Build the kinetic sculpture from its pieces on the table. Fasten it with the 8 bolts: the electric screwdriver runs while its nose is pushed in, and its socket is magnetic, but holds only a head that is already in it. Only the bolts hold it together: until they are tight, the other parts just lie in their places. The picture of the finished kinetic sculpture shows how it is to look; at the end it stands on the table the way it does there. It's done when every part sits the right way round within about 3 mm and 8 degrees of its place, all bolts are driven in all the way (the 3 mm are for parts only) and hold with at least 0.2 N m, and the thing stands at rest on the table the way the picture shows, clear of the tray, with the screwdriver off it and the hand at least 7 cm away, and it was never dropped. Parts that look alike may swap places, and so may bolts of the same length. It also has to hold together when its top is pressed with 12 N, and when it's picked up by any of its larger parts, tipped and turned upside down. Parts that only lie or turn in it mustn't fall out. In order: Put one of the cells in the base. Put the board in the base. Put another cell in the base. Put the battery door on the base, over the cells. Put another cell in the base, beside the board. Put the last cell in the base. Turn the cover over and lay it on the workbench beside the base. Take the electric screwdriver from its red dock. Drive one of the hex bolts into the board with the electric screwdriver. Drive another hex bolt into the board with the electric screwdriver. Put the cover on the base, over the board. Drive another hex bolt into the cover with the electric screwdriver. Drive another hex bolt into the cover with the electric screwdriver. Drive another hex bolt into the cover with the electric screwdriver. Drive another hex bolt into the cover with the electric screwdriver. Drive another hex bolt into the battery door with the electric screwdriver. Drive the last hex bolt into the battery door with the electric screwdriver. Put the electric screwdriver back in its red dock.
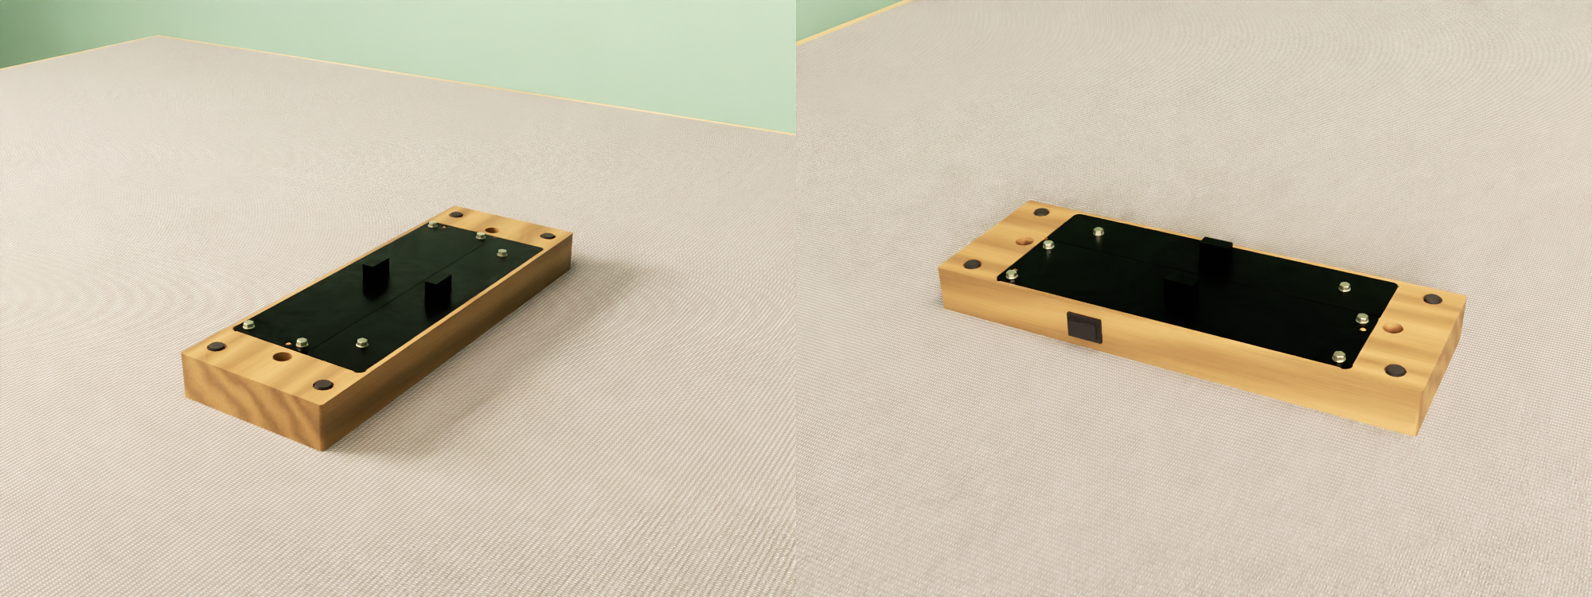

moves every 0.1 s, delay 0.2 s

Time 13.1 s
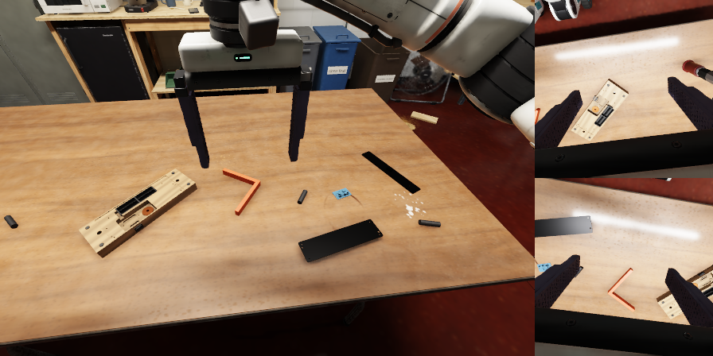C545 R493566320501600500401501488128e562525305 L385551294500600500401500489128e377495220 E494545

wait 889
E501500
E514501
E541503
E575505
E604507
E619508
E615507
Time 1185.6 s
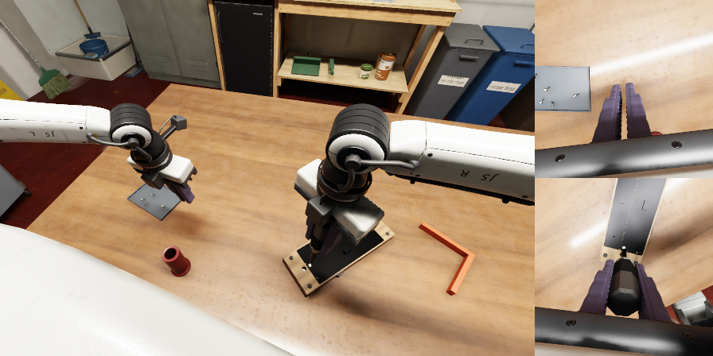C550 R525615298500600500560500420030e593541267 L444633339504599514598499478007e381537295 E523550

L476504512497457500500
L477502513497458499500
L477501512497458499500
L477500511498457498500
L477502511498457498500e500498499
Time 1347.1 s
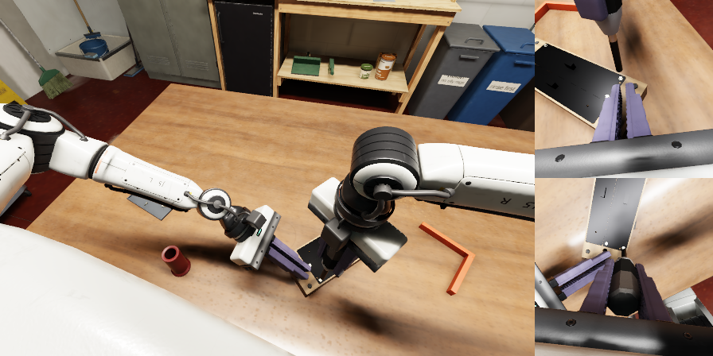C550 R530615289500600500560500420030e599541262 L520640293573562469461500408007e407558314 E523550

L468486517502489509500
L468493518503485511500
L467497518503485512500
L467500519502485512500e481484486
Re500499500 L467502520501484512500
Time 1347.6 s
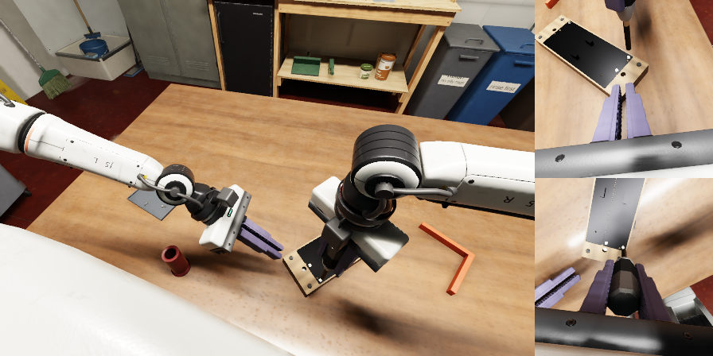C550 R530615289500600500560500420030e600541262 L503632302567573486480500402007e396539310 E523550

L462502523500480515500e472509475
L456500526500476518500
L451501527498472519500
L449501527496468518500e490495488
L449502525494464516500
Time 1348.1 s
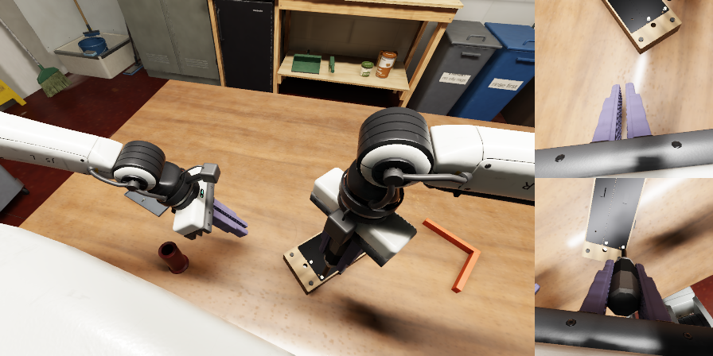C550 R530610289500600500560500420030e600536262 L481627315545589509520499402007e383536298 E523550

L451502524493461514500
L454502521492459511500e498497497
L459501518493458508500
L463502515494458506500
L466503513494457504500e499498499
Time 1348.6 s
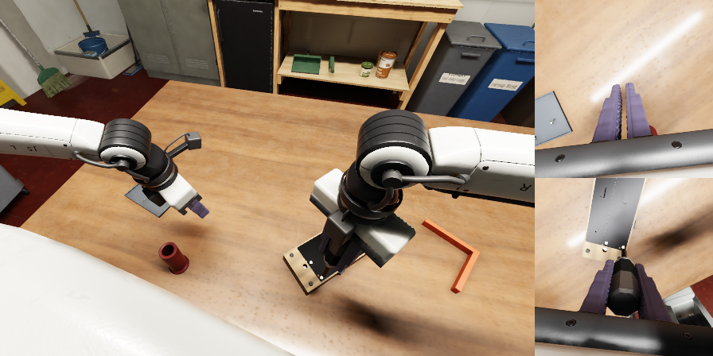C550 R530611289500600500560500420030e600537262 L456629327514598517580499441007e380535294 E523550

L470502513495457502500
L474501513497457501500
L475502512497457500500
L473502512497457500500e499498498
L473502511497457499500
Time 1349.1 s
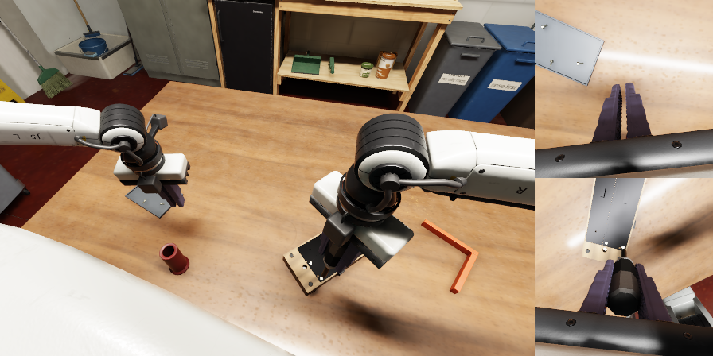C550 R530612289500600500560500420030e600537262 L440630334499599512598499518007e379536292 E523550

L474502510498457499500
L476503510498458499500
L477502511498458498500e499498498
L477501511498457498500
L476501511499457498500
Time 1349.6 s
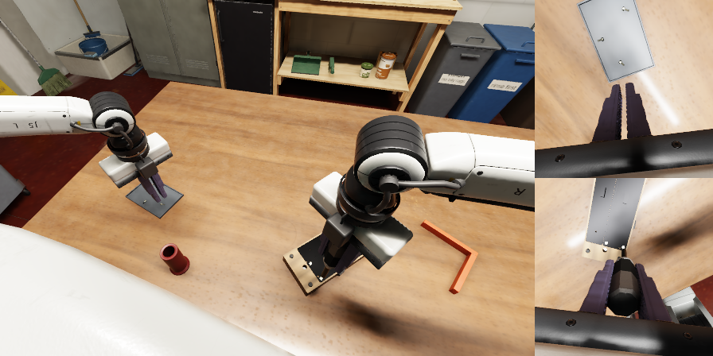C550 R530613289500600500560500420030e600538262 L426633340495600504555499583007e378537291 E523550

L477502510500457497500
L478501511500458497500
L480506511500462498500
L482513509501467498500
L488521506501478499500
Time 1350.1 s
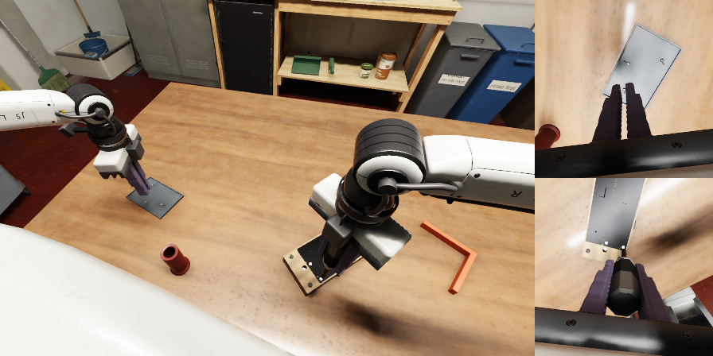C550 R530613289500600500560500420030e600538263 L414634346499600500479500598007e376539288 E523550

L494527502500490500500
L498525500500497500500
L499519499
L500511499
hold
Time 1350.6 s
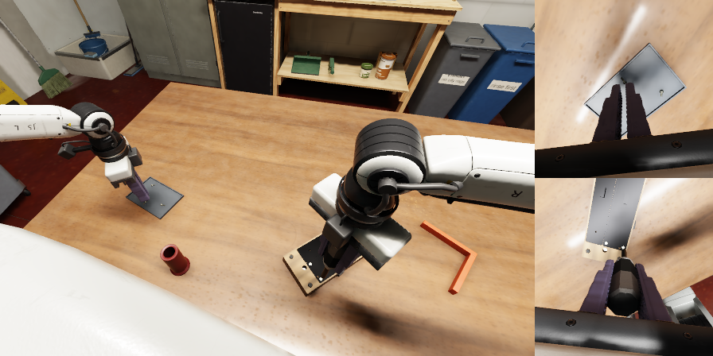C550 R530613289500600500560500420030e600538262 L411646347500600500459500591007e378540291 E523550

hold
hold
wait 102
L500499500500502500506
L501498501500507500500
L502497501500516500500
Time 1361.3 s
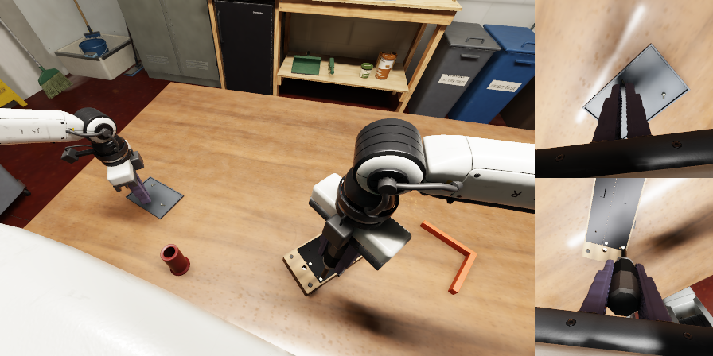C550 R530613289500600500560500420030e600538262 L411647347500600500460500592007e379540292 E523550

L503498500500528500497
L504499500500537500500
L504499500500541500500
L504499499500542500506
L505500499500542500500
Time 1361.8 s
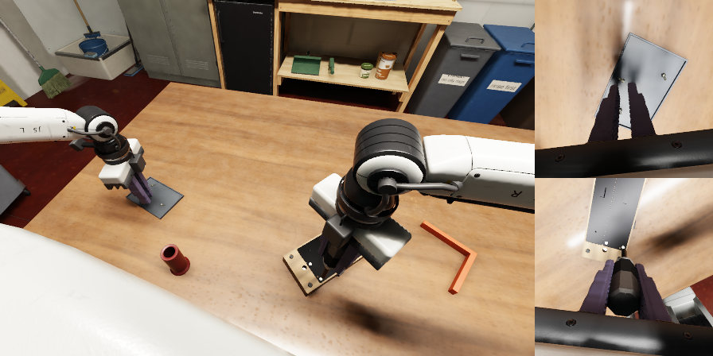C550 R530613289500600500560500420030e600538262 L413646348500600500513500599012e379540292 E523550

L505500499500542500500
L505500499500543500500
L505500499500543499500
L505500499500543499500
L504501498500542500500
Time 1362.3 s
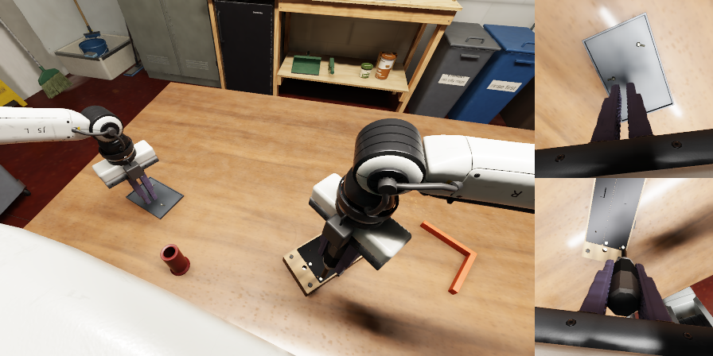C550 R530613289500600500560500420030e600538262 L415646347501600500581500559009e379541293 E523550

L504500498501542500500
L505500499501543500500
L505500499500543500500
L505501498499542500500
L505501498500542500500e502497503
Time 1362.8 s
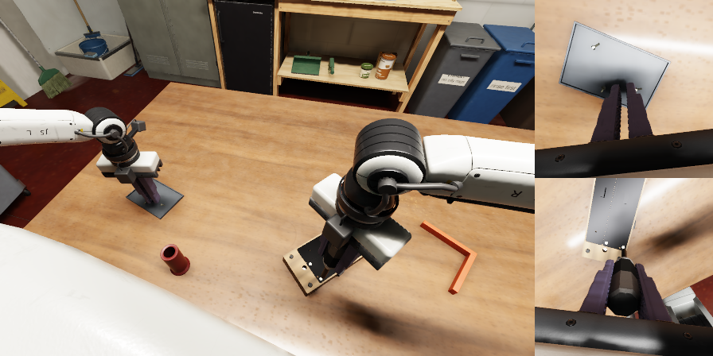C550 R530613289500600500560500420030e600538263 L418646346500600500599500483009e380541293 E523550

L505500499500543500500
L505499500500543500500
L504500499500542500500
L504499499500542500500
L504500498500542500500
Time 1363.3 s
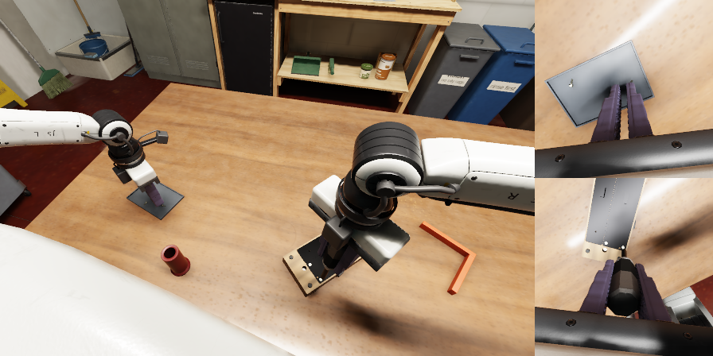C550 R530614289500600500560500420030e600539262 L420647346500600500556500417009e381541294 E523550

L505501498500539500500
L504501499499532500500
L502501500499521500500
L501502500500512500500
hold
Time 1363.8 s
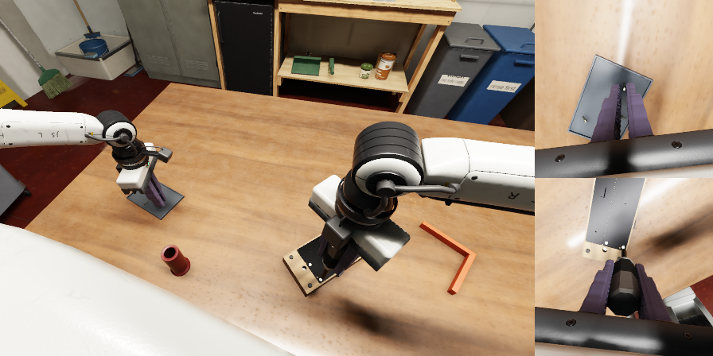C550 R530614289500600500560500420030e600538262 L422648345500600500496500400009e381542295 E523550

hold
L500500500500500500500
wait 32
L500501500
L500505499500502499500
L499509499e502498503
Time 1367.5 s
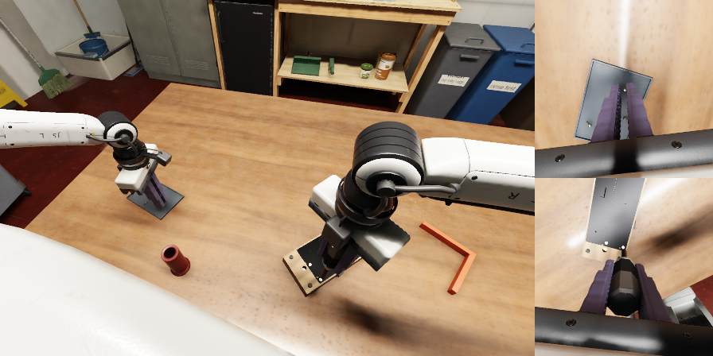C550 R530614289500600500560500420030e600538263 L422648345500600500492500400009e381542295 E523550

L499509499500501500500
L500506500
hold
hold
L500500500500500500497
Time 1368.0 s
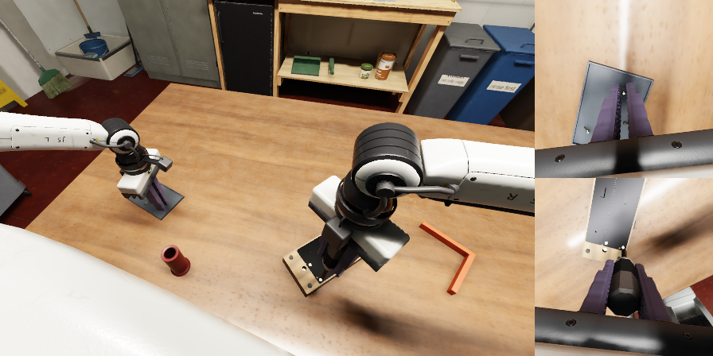C550 R530615289500600500560500420030e600539263 L422652345500600500490500401009e382542297 E523550

hold
hold
L500500500500500500505
L500500500500500500505
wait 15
L500498500
L499493500
L497490502
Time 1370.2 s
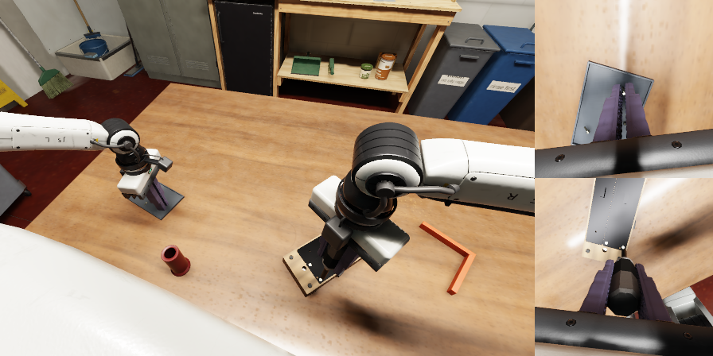C550 R530615289500600500560500420030e600539263 L422652345500600500490500401006e382542296 E523550

L493495504
L491503505
L494507503
L498507501500500500515
L500505500500501500505
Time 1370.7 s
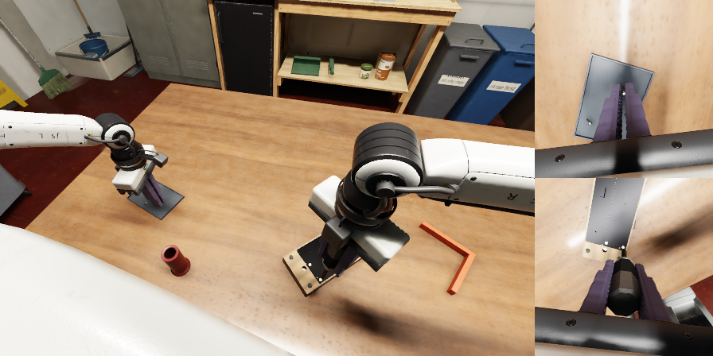C550 R530615289500600500560500420030e600539262 L419651346500600500490500401006e382542296 E523550

hold
hold
L500500499500499500495
hold
hold
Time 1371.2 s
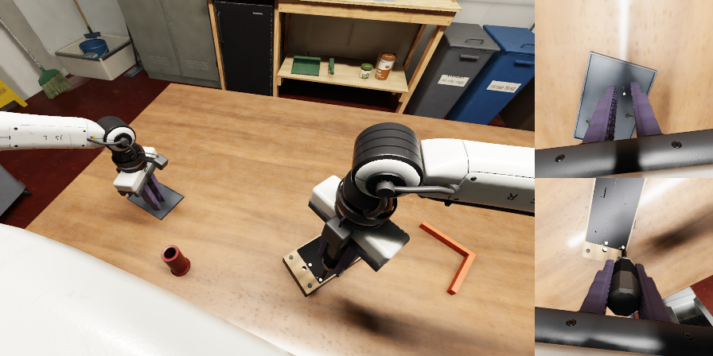C550 R530615289500600500560500420030e600539263 L419652346500600500489500401016e382542296 E523550

hold
L500500500500500500496
hold
hold
hold
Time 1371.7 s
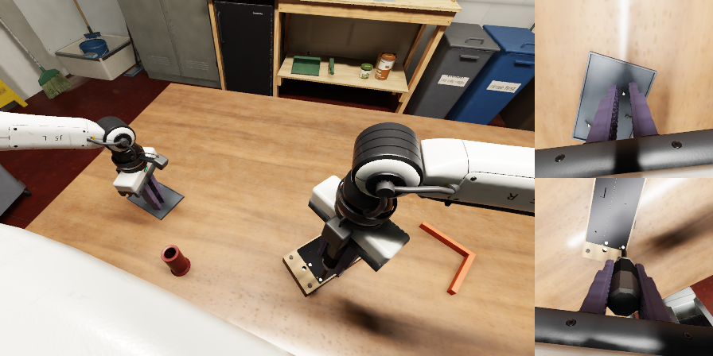C550 R530615289500600500560500420030e600539263 L419652346500600500490500401016e382542296 E523550

hold
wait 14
L500495500
L500488500500500500503
L500487500501491500503
L501491500500476500503
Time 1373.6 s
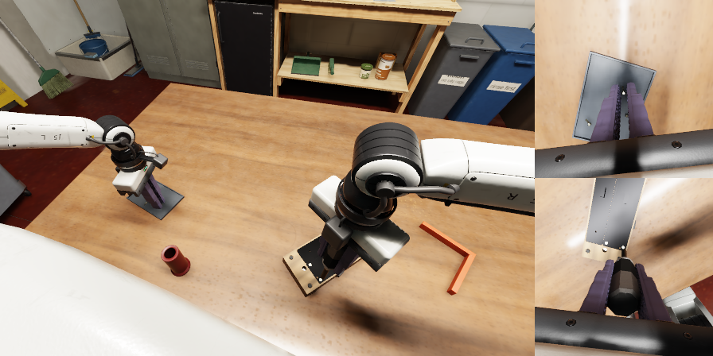C550 R530615289500600500560500420030e600539262 L419650346500600500490500401011e381542295 E523550

L501496501500465500503
L501499501500460500496
L501501500500458500500
L501500500500458500496
L502500500500458500500e501498502
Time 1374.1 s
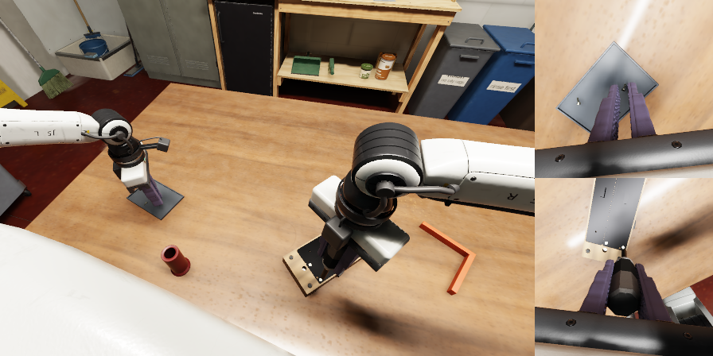C550 R530615289500600500560500420030e600539263 L420648346500600500550500413014e381542294 E523550

L501501499500458500496
L501500500500458500500
L501500499500458500500
L502500500500458500500
L502500500500458500500
